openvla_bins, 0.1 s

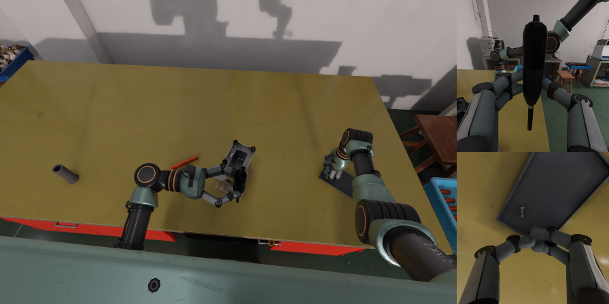R 421 86 868, -1 54 84, -1 84 -54, 0, tips 0 -5 129, 12 5 130, -12 5 130. L 20 93 549, 100 8 -5, -10 84 -53, 26, tips 0 21 145, 12 -22 146, -12 -22 146. Base. Camera 799, 0 -54 -84

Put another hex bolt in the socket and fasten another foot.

128 128 128 128 128 128 0 128 128 128 128 128 128 128 128 128 128 128 128 128 128 128 23 128 128 128 128 128 128 128 128 128 128 128 128
